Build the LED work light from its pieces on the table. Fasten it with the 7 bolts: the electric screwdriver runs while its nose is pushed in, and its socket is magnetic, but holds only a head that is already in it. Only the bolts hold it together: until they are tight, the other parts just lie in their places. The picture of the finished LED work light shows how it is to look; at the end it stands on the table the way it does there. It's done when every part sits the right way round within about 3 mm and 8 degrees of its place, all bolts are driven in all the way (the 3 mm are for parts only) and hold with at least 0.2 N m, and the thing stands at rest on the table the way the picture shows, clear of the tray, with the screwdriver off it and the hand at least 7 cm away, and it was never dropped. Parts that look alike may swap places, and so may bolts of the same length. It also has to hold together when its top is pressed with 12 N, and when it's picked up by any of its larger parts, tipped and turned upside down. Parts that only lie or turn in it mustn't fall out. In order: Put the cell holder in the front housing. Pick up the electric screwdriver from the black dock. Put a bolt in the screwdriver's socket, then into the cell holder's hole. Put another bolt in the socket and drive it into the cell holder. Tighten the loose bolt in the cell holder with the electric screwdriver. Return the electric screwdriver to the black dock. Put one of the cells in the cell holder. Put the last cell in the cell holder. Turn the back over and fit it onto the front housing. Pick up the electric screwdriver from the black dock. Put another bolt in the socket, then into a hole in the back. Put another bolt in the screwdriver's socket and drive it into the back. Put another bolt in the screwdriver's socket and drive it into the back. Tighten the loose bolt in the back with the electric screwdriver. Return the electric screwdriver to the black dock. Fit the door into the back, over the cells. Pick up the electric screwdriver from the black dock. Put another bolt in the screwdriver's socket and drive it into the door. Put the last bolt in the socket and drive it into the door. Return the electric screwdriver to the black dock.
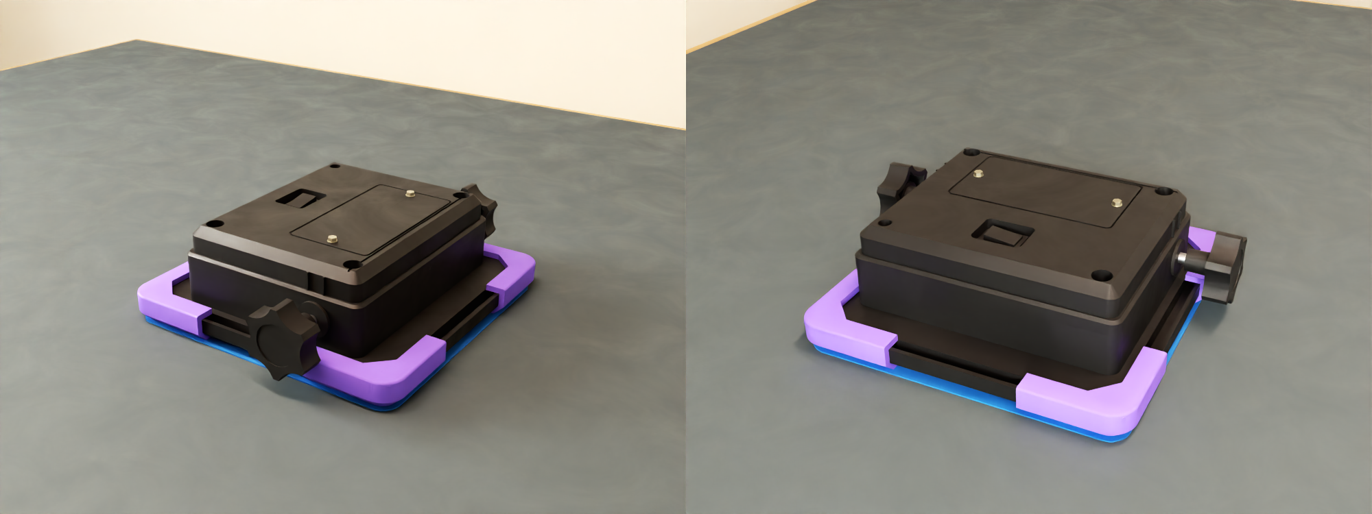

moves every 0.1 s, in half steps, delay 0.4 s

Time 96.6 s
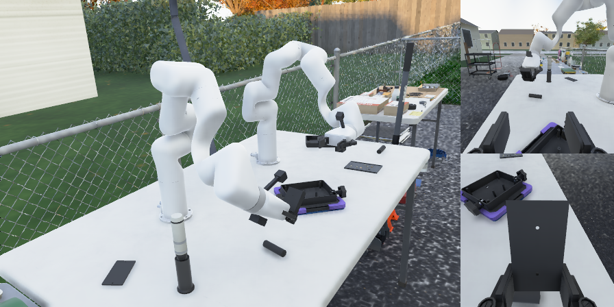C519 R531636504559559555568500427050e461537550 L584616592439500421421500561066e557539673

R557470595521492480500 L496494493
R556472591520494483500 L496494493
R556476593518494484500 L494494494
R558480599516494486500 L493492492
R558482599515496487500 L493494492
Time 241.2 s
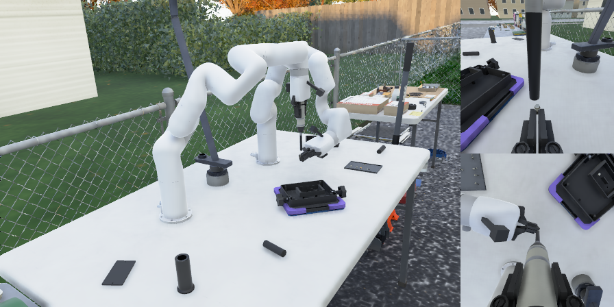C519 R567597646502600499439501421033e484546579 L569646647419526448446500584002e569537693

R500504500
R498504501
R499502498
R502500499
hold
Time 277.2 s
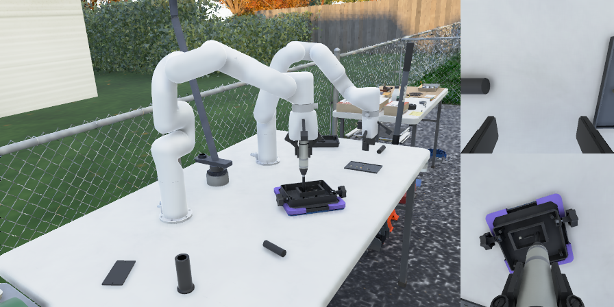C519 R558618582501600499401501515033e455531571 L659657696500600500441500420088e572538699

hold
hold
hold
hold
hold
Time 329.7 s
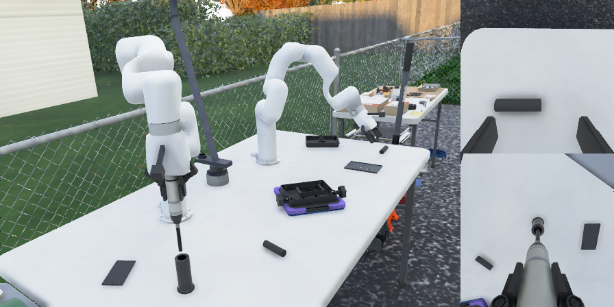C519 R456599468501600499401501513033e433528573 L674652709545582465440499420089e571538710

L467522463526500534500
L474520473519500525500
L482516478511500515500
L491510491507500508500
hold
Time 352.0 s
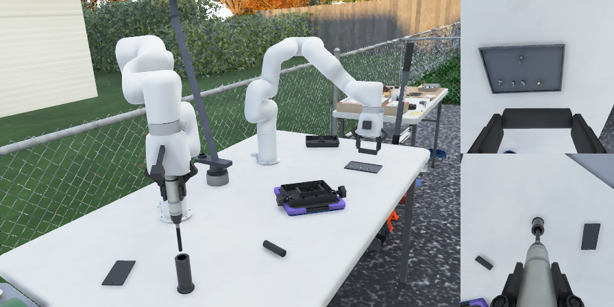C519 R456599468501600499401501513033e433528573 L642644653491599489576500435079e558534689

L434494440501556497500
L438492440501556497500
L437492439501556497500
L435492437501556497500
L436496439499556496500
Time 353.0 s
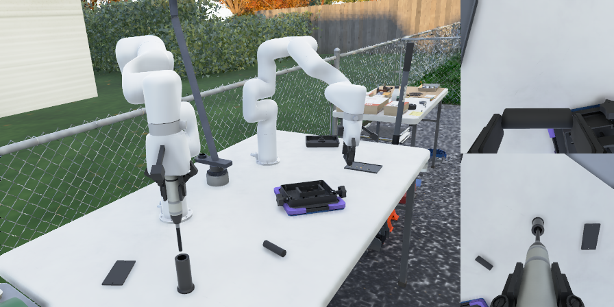C519 R456599468501600499401501513033e433528573 L610640621492600501485500401079e549531689

L431506445497556499500
L430510449497556499500
L426510449497556497500
L429510450497556497500
L427512453497556499500
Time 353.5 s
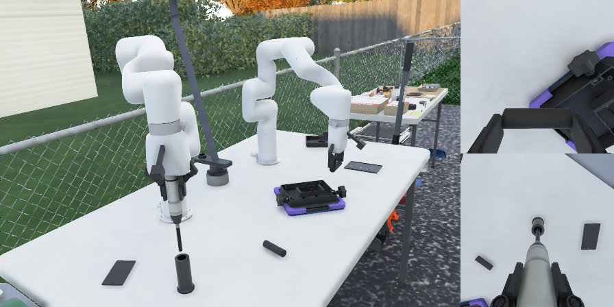C519 R456599468501600499401501513033e433528573 L593640605496600503439500421079e547532686

L433518457497552499500
L441518467496542499500
L452514476496534499500
L470508485498522501500
L483506493500512500500
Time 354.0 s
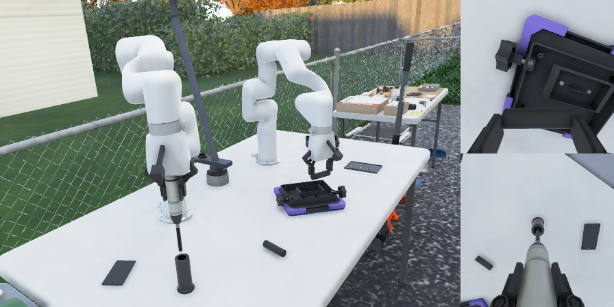C519 R456599468501600499401501513033e433528573 L575643592499600502408500461079e545533681

L497500497500504500500
hold
hold
hold
hold
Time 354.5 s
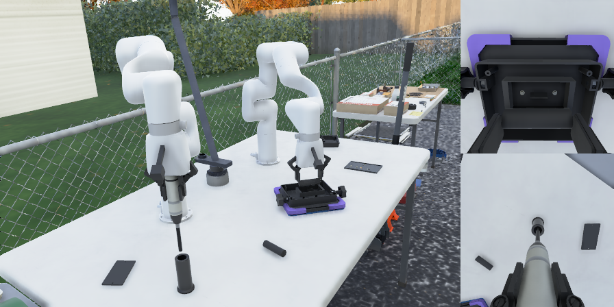C519 R456599468501600499401501513033e433528573 L564646586500600500401500486079e544534677

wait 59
L500502500
L499504498
L497508499498500501500
L499508498
L500510500e494502494
L500510500500498500500
L500510500
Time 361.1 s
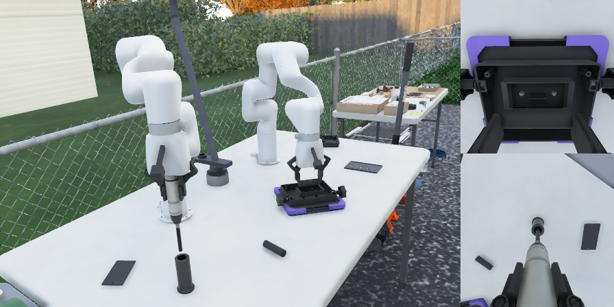C519 R456599468501600499401501513033e433528573 L564647586500600501401500487079e544535677

L502510499
L502510499
L500508500
L500508500
L501510502
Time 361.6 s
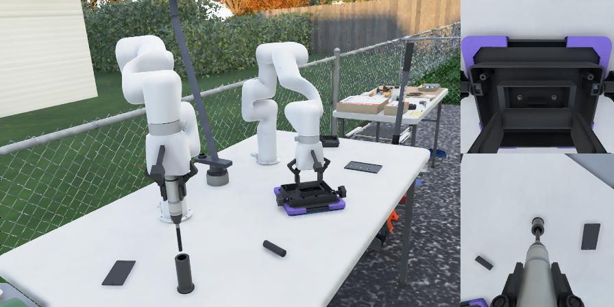C519 R456599468501600499401501513033e433528573 L564649586500600500401500486079e544535675

L500508500
L500508500
L500508500
L500506500
hold
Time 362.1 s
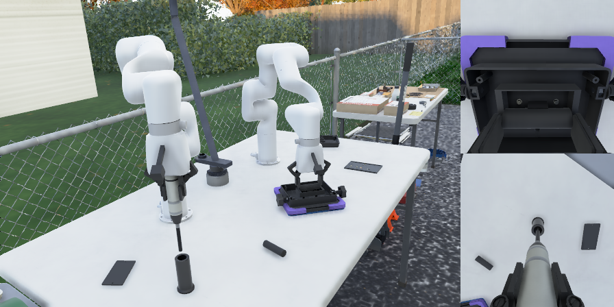C519 R456599468501600499401501513033e433528573 L564651586500600500401500486079e544536674

hold
hold
hold
hold
hold
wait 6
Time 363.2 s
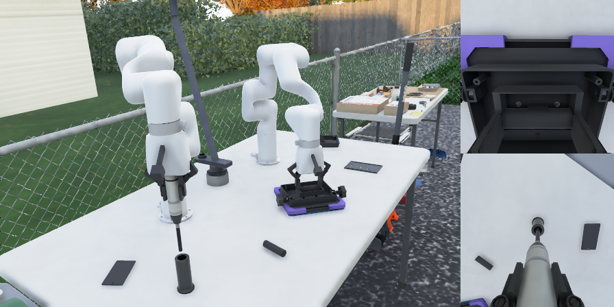C519 R456599468501600499401501513033e433528573 L564653586499600500401499486079e544536673

hold
hold
hold
hold
hold
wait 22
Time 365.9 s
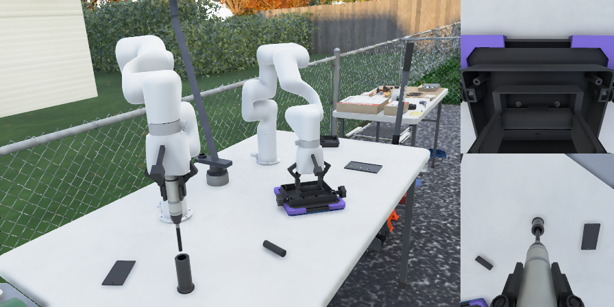C519 R456599468501600499401501513033e433528573 L564653586499600500401499486079e544536673

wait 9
L501504502500500500514
hold
hold
hold
L501498497
hold
L499498498
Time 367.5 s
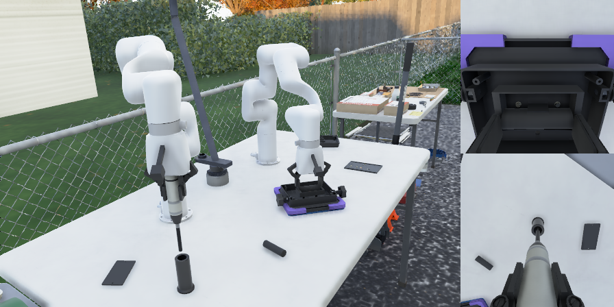C519 R456599468501600499401501513033e433528573 L564653586499600500401499486085e544536673

L500496500
L500492500
L498486501
L498484501
L498486501
L500492500
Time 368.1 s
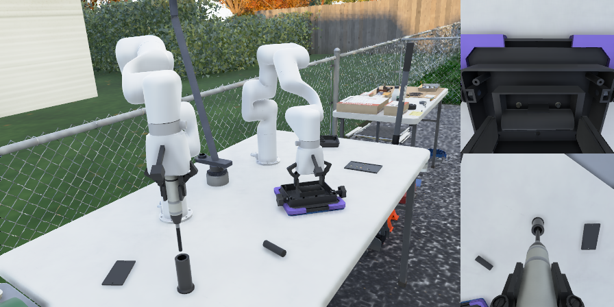C519 R456599468501600499401501513033e433528573 L564653586499600500401499486089e544536673

hold
L500498500
hold
hold
hold
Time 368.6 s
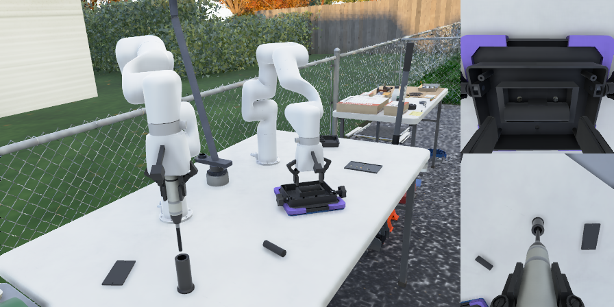C519 R456599468501600499401501513033e433528573 L564650586499600500401499486089e544535675

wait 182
R500500500 L501500502
R500504500 L504498505500496500500
R500514500 L509496514500490500497
R500528500 L519492525500478500500
R501540502502500499500 L528488541500466500493
R501550502 L538484557500456500500
R500556500 L543482566500450500495
R500564500 L543484572500444500500
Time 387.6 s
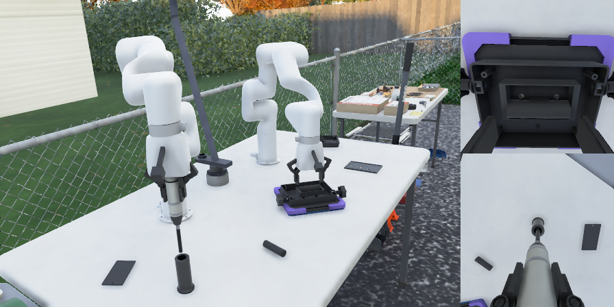C519 R456600468501600499401501513033e433528572 L565649587500600500401499483089e544535676

R500562500 L542486575500444500496
R499552498 L540486577502444499500
R497546499 L542484581502442499496
R497534499 L539486580500444500500
R500522500 L538490582501444502497
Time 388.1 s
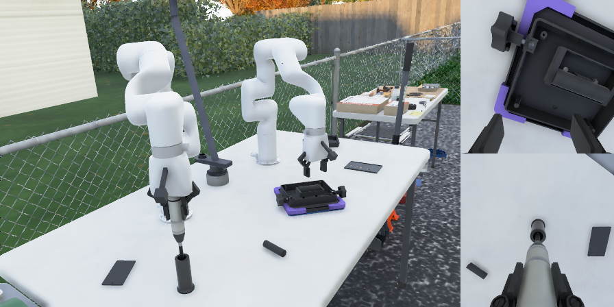C519 R456614468501600500401501513033e434529570 L574645602500600499416500446078e542531688

R502512499 L535488581501444502500
R501510502 L533486580500444500496
L531490580502444499500
L533490580502444499496
L533490580502444499500
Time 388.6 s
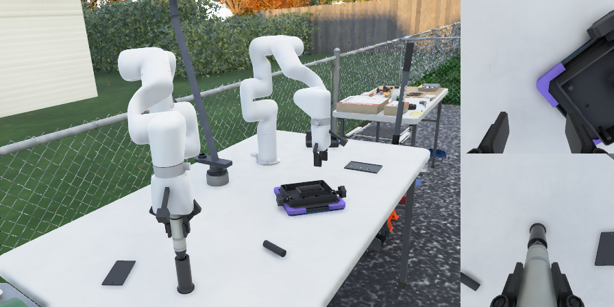C519 R456625467501600499401501513033e436529566 L584642622500600499453500412065e538528703

L531490580500444500497
L530494585501444502500
L530496585501444502496
L528496584502444499500
L528494584502444499497e465510522
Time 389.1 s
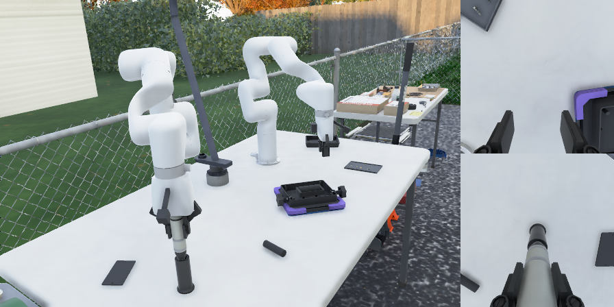C519 R456625467501600499401501513033e436529566 L592639643501600499502499400056e531529716

L526494584502444499500
L526496586503442501496
L524498585502444499500
L524500585500444500496
L525500587500442500500
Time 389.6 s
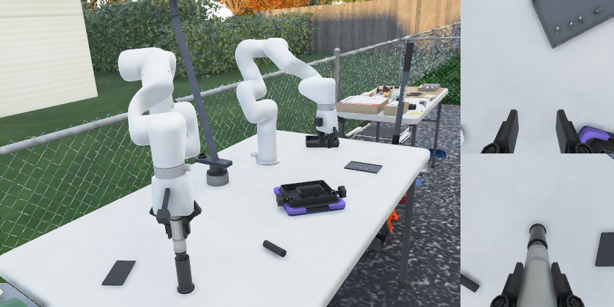C519 R456625467501600499401501513033e436529566 L600638665501600500550499413044e522532723

L526500586502442499497
L524500585502444499500
L520504584503444501497
L522502585502444499500
L522504585502444499500
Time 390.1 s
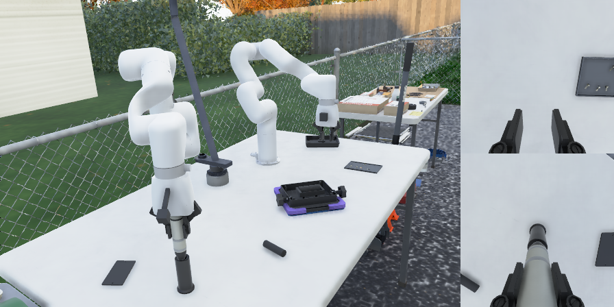C519 R456625467501600499401501513033e436529566 L606637687500600500586500449035e514534722

L520504586500444500500
L517504583500444500500
L518504585500442500500
L518504585502444499503
L516508585502444499503
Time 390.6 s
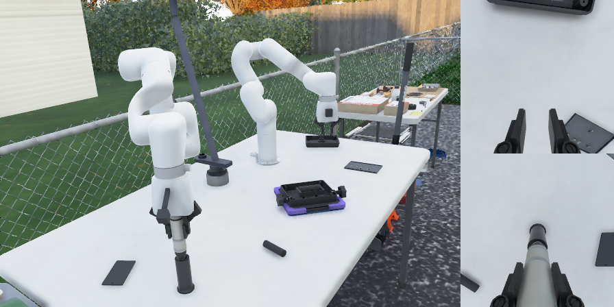C519 R456625467501600499401501513033e436529566 L611638709500600501600500498028e515532716

L516508585502444499503
L513510584500444500496
L510508587500442500500
L508512586502444499500
L506514587502444499500
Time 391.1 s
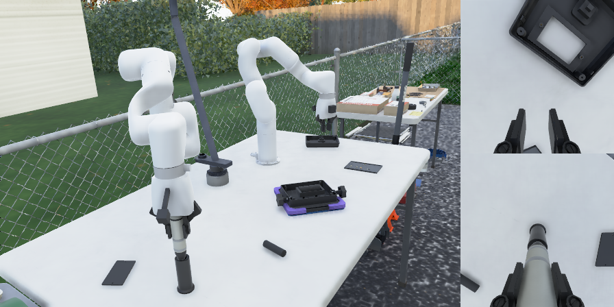C519 R456625467501600499401501513033e436529566 L616639731500600500588500547030e523530712

L504518587500444500500
L504516581500448500500
L503516566500456500500
L505514553502464499500
L503510535502476499500
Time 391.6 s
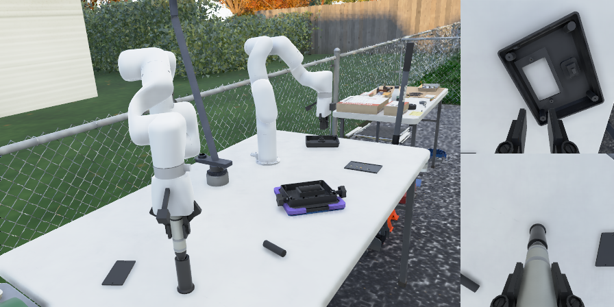C519 R456625467501600499401501513033e436529566 L618642753499600500554500584026e536529712

L502504518502488499500
hold
L501500502
hold
hold
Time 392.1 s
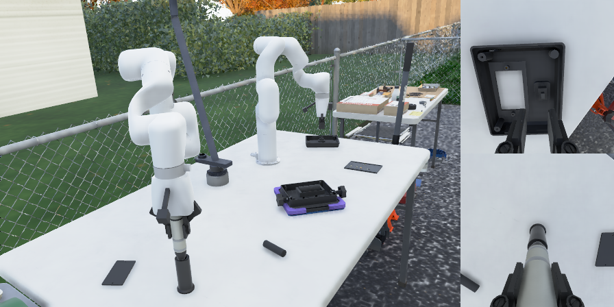C519 R456625467501600499401501513033e436529566 L619646769499600500519500598026e548530713

hold
hold
hold
hold
R501508502
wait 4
R500506500
R499506503
R499506504
hold
R501506504
R503506503
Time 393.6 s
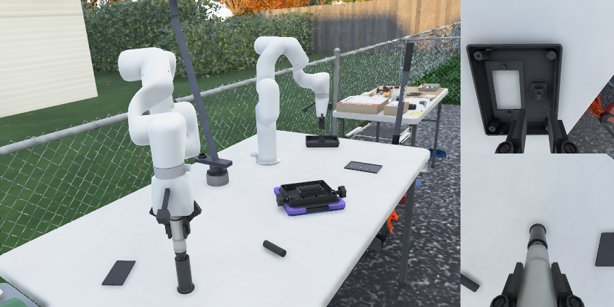C519 R456625467501600500401501513033e436529566 L619646770499600500519500598026e548530713

hold
R505508503
R504508501
R504506499
hold
R502506499
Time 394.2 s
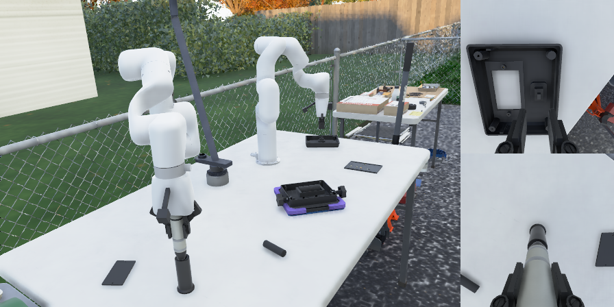C519 R456625467501600499401501513033e436529567 L619646770499600500519500598026e549530713

R500506500
R498506501
R496506501
R494506502
R493506504
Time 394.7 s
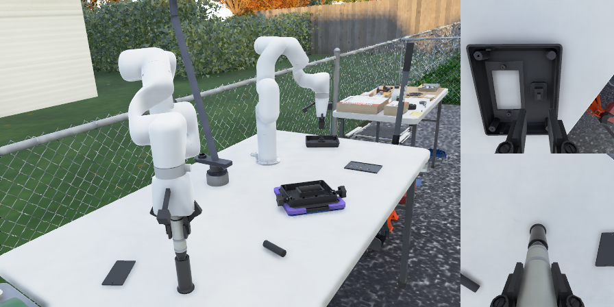C519 R456625467501600500401501513033e436529566 L619646770499600500519500598026e549530713

hold
R491506505
R496506506
R496506508
hold
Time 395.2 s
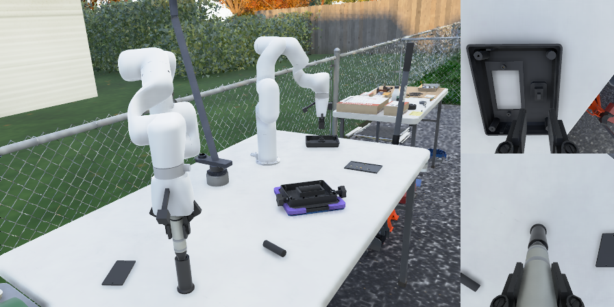C519 R456625467502600499401502512033e436529566 L619646770499600500519500598026e549530713

R501508508
R503508508
hold
R505508509
R506508506
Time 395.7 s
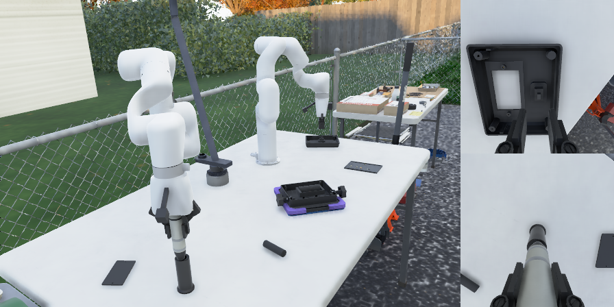C519 R456625468502600498401502512033e435529567 L619646770499600500519500598026e549530713

R508510506
hold
R500498500
hold
R501502502497500499500
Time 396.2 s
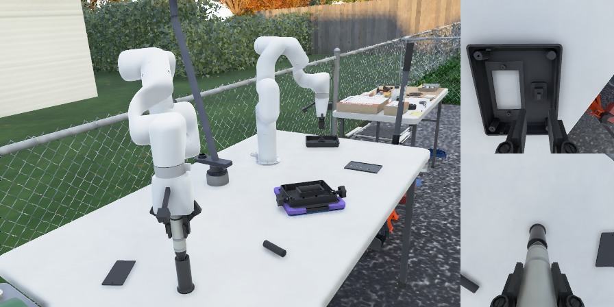C519 R456626468501600499401501513033e436529567 L619646770499600500519500598026e549530713

R500506500
R500506500
R502504499
R502506499
R500506500497500499500
